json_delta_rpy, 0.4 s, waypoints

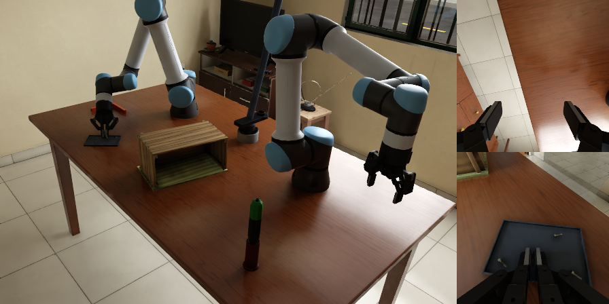R 521 -405 788, 39 66 -64, 86 -51 -1, 6. L 275 794 1021, -1 -1 -100, -21 -98 1, 84. Camera 1223 1163 1638, -60 -63 -49, -74 67 4

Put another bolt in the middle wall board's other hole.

{"right": {"position": {"x": -27.0, "y": 47.2, "z": 129.0}, "rotation": {"roll": -14.2, "pitch": -3.6, "yaw": 14.9}, "grip": 0.00}, "left": {"position": {"x": 0.2, "y": -0.2, "z": 0.0}, "rotation": {"roll": 0.3, "pitch": 0.1, "yaw": 0.0}}}
